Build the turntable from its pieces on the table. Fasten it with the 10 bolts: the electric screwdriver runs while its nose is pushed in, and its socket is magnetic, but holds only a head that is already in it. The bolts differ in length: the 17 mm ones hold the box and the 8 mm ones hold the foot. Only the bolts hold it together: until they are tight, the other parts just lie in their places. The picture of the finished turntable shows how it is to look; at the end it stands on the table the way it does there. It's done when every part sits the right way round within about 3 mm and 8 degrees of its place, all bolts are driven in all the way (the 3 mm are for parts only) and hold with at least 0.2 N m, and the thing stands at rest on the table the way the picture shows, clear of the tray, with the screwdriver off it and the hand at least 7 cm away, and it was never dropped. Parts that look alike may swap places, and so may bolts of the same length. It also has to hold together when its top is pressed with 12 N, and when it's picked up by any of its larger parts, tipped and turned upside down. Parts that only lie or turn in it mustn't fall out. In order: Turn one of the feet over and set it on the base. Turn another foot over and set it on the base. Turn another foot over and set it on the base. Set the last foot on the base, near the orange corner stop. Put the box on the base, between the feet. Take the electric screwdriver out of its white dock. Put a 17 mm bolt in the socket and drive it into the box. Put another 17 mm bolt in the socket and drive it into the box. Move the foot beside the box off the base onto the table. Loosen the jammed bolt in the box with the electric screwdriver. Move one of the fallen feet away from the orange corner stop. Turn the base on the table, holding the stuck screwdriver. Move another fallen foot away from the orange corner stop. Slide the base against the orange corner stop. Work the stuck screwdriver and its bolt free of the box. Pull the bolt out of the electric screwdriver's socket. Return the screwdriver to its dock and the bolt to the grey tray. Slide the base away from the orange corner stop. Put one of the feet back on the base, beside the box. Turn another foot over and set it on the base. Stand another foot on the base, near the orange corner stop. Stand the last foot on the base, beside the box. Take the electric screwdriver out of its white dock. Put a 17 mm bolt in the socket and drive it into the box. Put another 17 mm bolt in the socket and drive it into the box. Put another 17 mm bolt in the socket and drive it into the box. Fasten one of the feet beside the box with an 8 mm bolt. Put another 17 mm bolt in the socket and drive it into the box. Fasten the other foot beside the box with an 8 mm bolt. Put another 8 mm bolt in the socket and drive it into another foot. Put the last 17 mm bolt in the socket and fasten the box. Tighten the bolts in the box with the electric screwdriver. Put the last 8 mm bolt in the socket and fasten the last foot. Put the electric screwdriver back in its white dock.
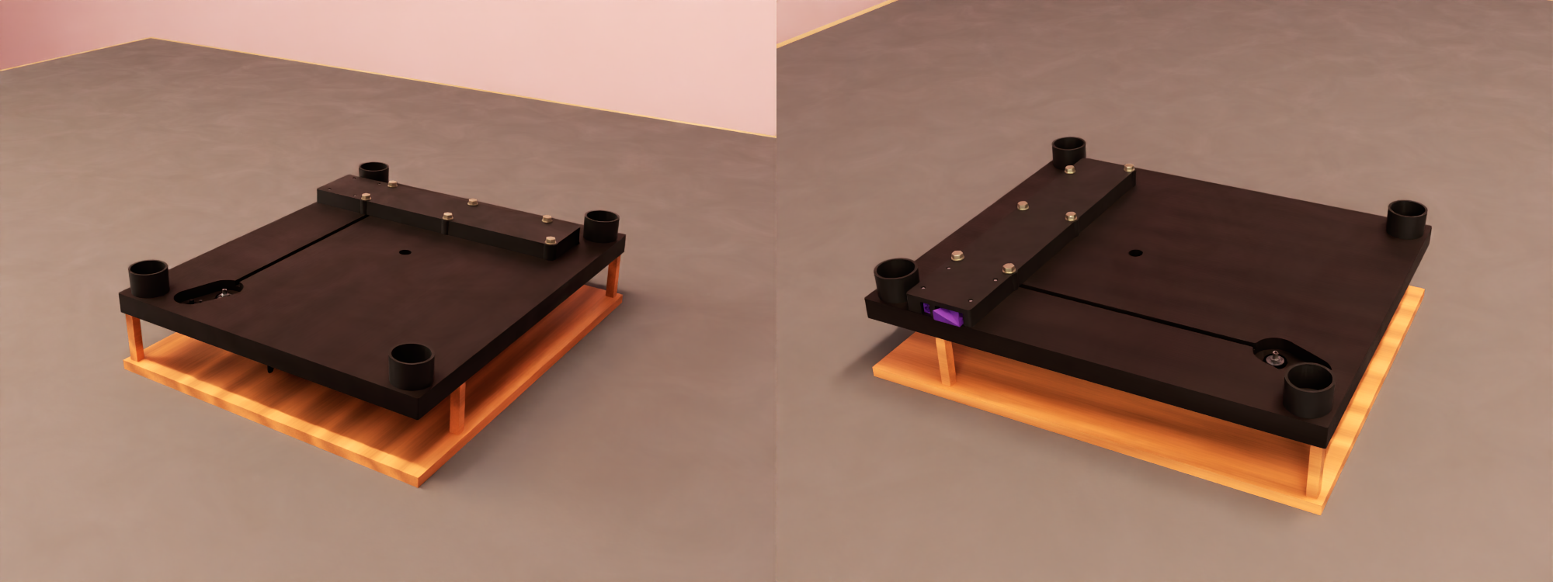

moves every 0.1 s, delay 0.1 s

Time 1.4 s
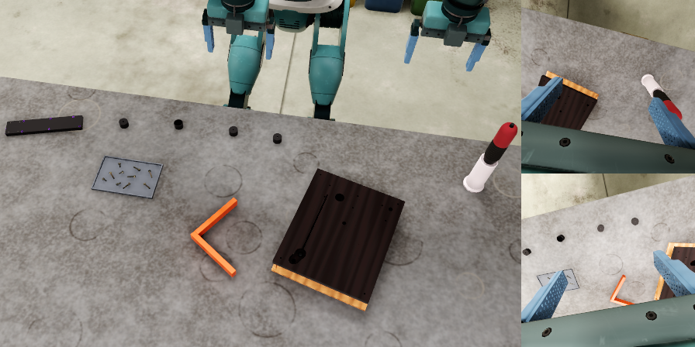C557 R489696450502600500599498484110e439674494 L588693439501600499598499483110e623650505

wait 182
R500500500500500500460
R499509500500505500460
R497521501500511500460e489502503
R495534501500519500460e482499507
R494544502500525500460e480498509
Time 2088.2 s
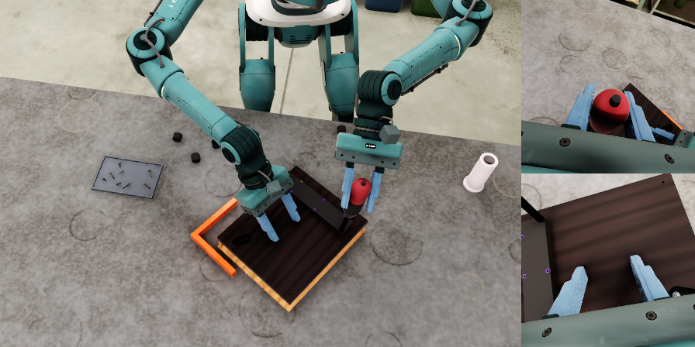C557 R515753378541580456428498430056e442703456 L546710364483563424402495518034e605685460

hold
hold
hold
hold
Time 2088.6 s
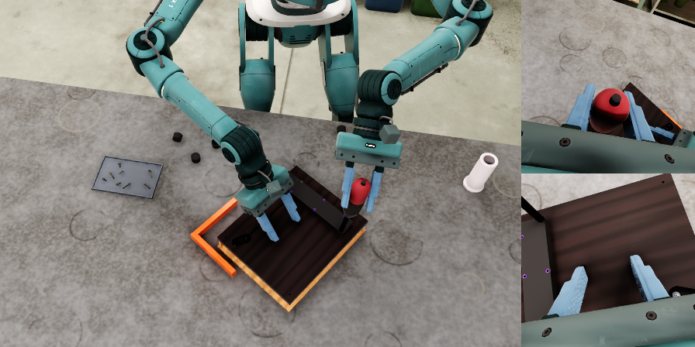C557 R515753378541580456428498430056e442703456 L546710364483564425402495518034e605685460

hold
hold
hold
L500502497
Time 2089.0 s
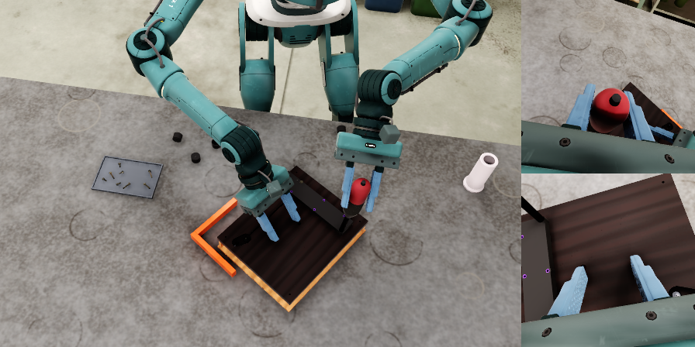C557 R515753378541580456428498430056e442703456 L546710364483564425402494518034e605684460

hold
L500503497
L500502497
hold
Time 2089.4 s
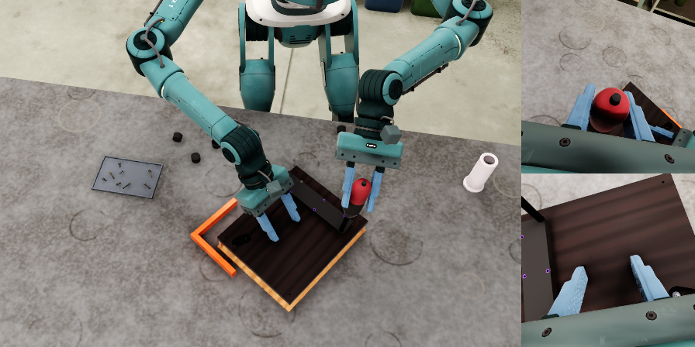C557 R515753378541580456428498430056e442703456 L546710364483564425402494518034e605684460

hold
L499502497
hold
hold
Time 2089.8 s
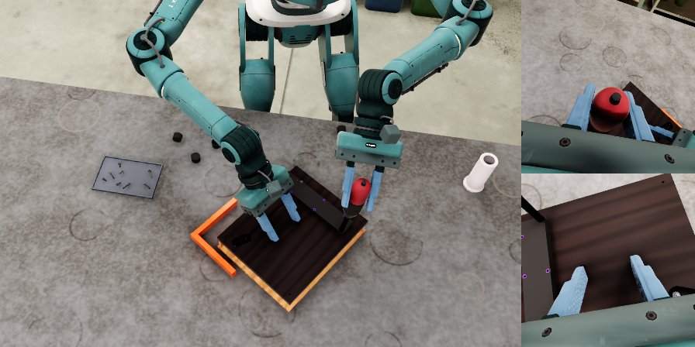C557 R515753378541580456428498430056e442703456 L546710364483564425402494518034e605684460

hold
hold
hold
hold
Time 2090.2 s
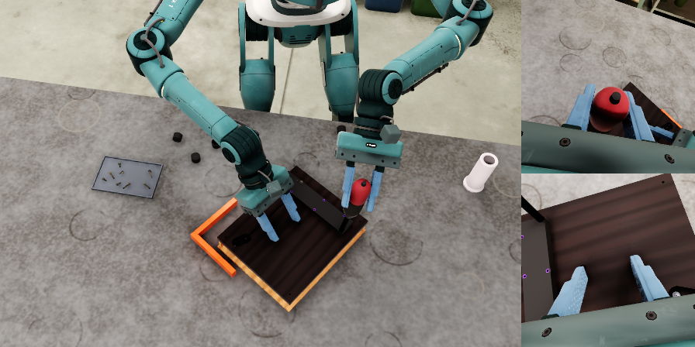C557 R515753378541580456428498430056e442703456 L546710364482564425402494518034e605684460

hold
hold
L500503496
hold
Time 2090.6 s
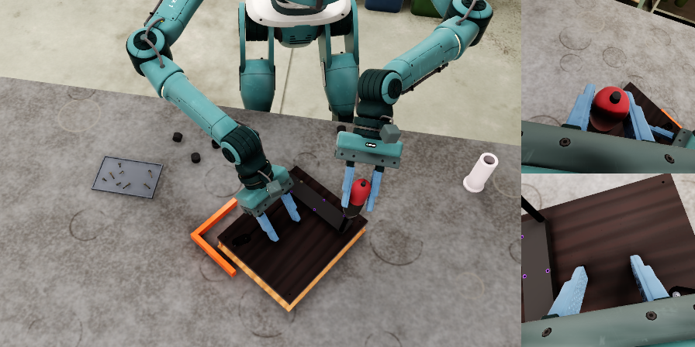C557 R515753378541580456428498430056e442703456 L546710364483564425402494518034e605684460

hold
hold
L500503497
L502503498
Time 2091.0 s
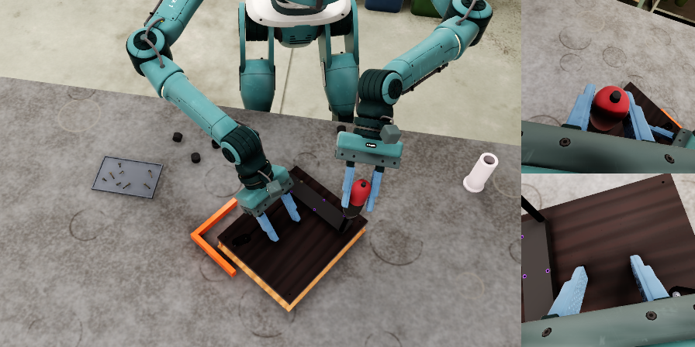C557 R515753378541580456428498430056e442703456 L546710364482564425402494518034e605684460

L503503499499500501500
L504503501
L505502502498500501500
L506502503498499501500
